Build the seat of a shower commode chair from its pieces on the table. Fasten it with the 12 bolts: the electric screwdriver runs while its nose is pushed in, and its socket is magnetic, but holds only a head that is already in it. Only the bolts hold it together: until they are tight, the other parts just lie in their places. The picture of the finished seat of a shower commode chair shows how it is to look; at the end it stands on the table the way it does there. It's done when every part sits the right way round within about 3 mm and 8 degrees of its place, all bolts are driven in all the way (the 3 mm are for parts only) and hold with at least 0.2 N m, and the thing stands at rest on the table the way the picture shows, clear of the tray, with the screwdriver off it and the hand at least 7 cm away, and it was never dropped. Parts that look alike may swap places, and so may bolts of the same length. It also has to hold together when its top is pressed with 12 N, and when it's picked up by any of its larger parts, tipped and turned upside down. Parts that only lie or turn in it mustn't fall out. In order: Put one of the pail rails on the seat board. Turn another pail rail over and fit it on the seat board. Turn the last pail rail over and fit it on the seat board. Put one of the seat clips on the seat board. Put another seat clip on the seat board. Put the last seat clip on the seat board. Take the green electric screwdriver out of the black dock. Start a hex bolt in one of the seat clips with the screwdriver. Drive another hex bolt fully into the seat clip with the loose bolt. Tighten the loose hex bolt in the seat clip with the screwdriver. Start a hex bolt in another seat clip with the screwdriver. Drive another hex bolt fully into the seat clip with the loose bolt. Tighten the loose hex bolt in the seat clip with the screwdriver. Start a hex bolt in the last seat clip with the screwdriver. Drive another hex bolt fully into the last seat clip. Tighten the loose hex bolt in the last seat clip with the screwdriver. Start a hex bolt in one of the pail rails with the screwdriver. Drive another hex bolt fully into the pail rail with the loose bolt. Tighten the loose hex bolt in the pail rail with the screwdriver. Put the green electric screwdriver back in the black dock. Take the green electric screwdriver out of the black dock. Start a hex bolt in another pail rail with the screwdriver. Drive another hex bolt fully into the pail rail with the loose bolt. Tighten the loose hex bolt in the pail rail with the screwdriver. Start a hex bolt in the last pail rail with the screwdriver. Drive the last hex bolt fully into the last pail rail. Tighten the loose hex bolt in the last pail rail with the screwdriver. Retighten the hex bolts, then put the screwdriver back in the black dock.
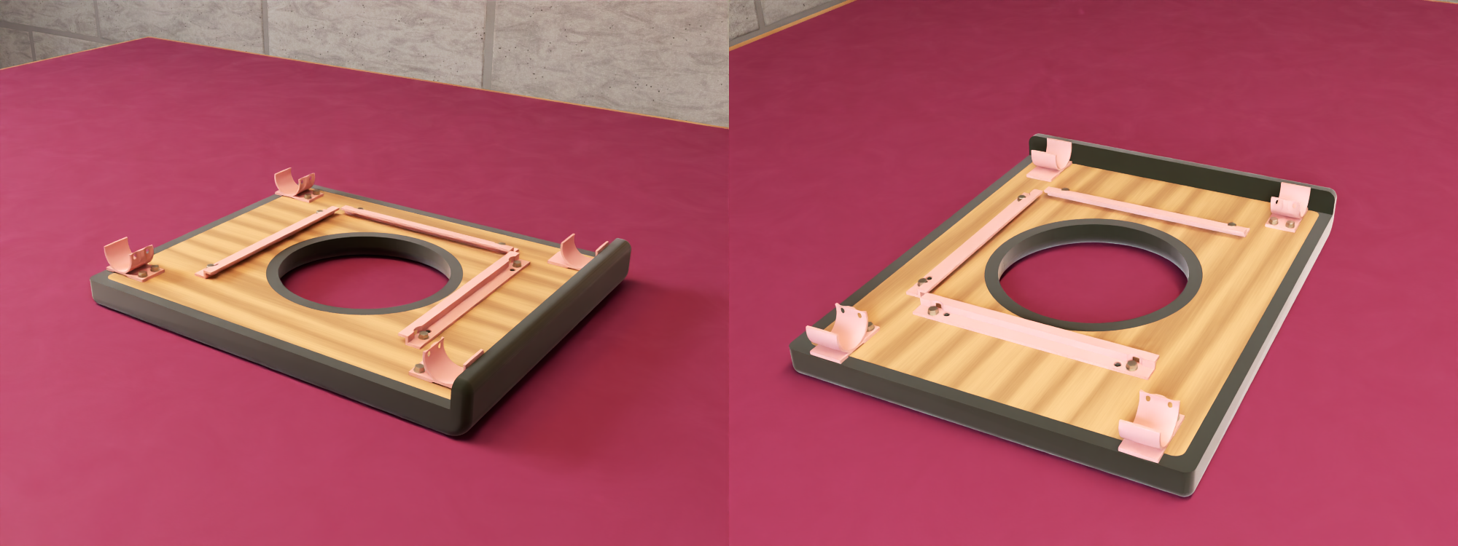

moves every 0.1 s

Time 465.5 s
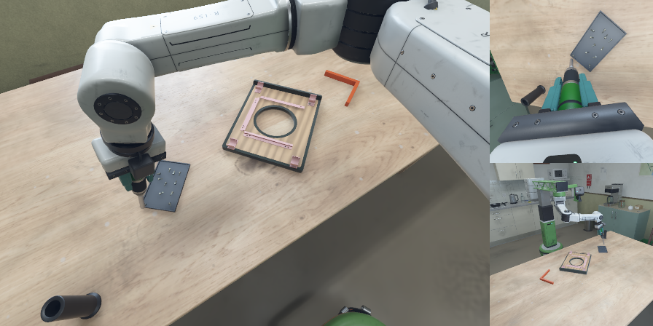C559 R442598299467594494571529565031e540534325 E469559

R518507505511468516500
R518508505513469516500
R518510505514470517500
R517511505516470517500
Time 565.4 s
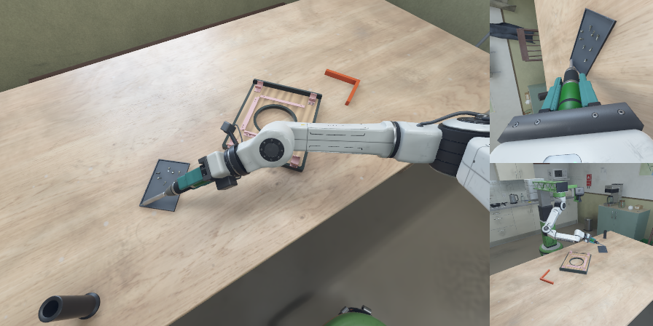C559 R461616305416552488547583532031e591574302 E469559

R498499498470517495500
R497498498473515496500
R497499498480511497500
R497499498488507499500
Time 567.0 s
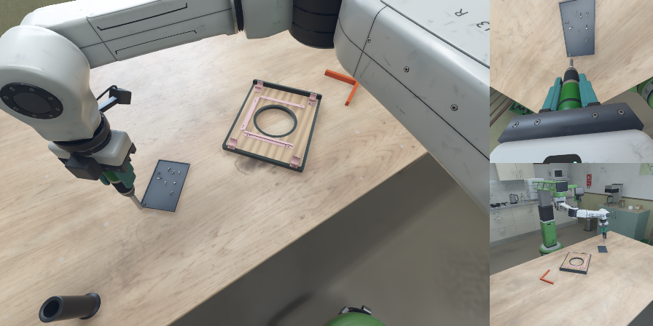C559 R433594296491600499599509490031e516524320 E469559

R485496496502500490500
hold
hold
hold
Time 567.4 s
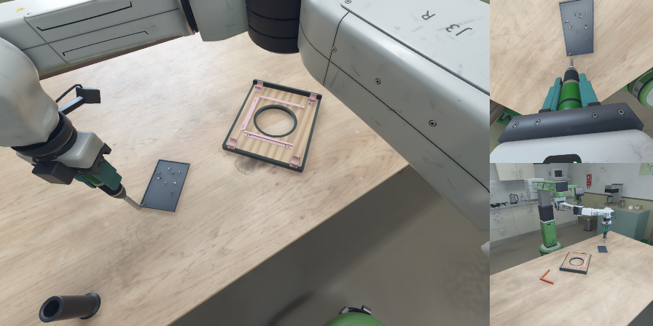C559 R429594295500600501600500490031e507523315 E469559

hold
hold
hold
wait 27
Re500509500
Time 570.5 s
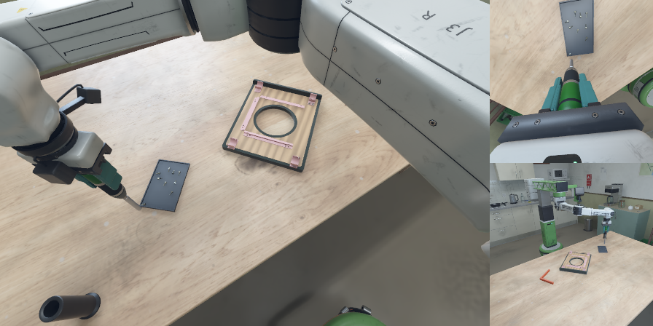C559 R429594295500600501600500490031e508523316 E469559

R500498499e501521500
R500499499500500499500e501528500
R500497500e501528498
Re501528497
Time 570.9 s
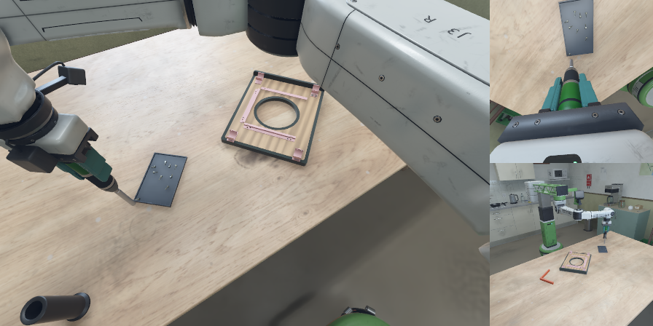C559 R434586296501600500600499490031e513526316 E469559

Re502527495
R502499500500497502500e505519496
R504500500500492504500e512508500
R510503502500484507500
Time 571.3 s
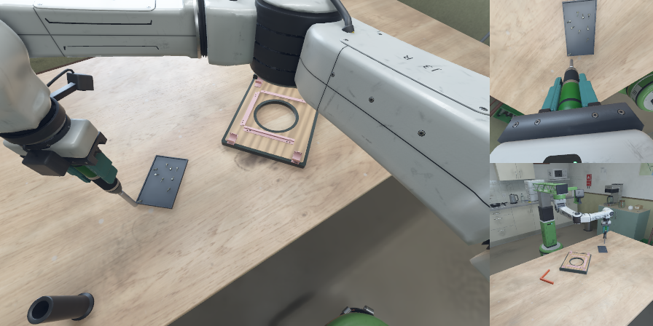C559 R437590298497600500600503499031e516538318 E469559

R515502503500476510500
R518502505501470512500
R519502505502467514500e546514509
R519504505504467515500
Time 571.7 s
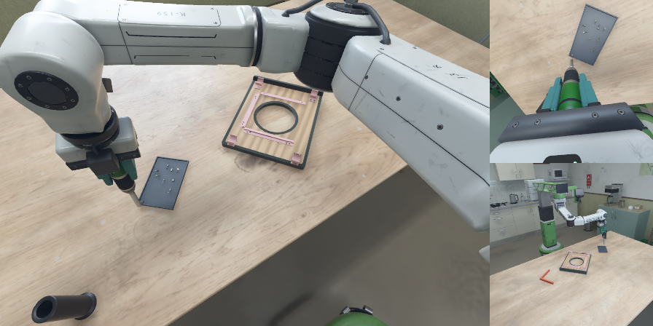C560 R442592300478598497588521542031e531543324 E469559

R519506505506467516500
R519508505508467516500
R520506506510467516500
R519506505512468516500
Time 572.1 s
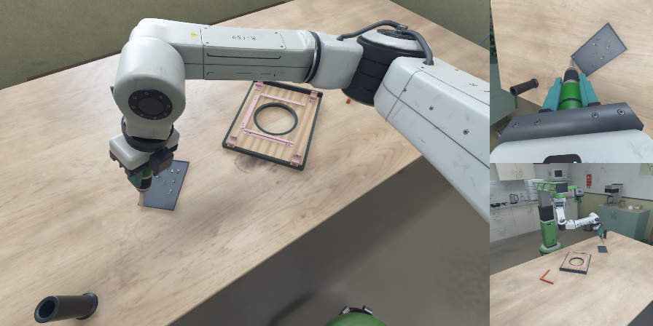C559 R451599302458590494552530580031e553554324 E469559

R518508505513469516500
R518509504515470517500
R518510504516471517500
R517511504518472517500
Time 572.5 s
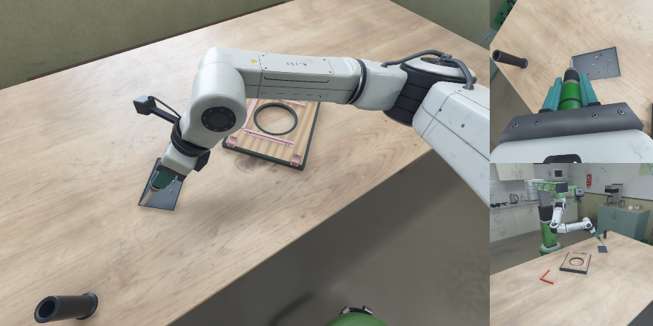C559 R458603303440579491506516598031e573562320 E469559

R515512504519473518500e542516478
R515513504521474518500
R515514504522475518500e536512478
R514515504522478517500
